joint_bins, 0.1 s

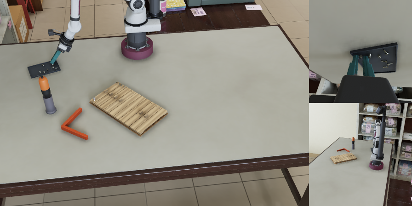R joints 76 43 126 -160 31 -16, 59 -438 20, -7 -58 -81, 99 -12 0, 10. Camera 1654 -99 1130, -73 8 -67, 12 99 -1

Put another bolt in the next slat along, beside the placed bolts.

127 128 127 132 127 126 32
